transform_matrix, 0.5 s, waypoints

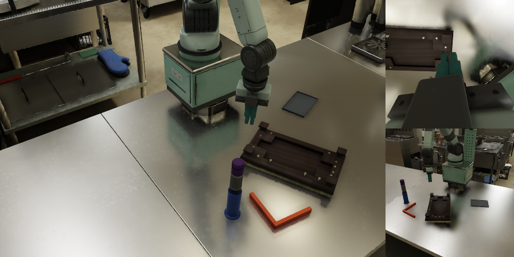R 359 -90 190, 0 0 -100, -77 -64 0, 5. Camera 972 -709 882, -63 42 -65, 56 83 0
matrix: 0.641 -0.768 -0.001 0.359 -0.768 -0.641 0.001 -0.090 -0.001 0.000 -1.000 0.190; gripper: 0.005

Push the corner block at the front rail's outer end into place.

matrix: 0.463 -0.886 -0.002 0.336 -0.886 -0.463 0.001 -0.058 -0.002 0.001 -1.000 0.102; gripper: 0.009
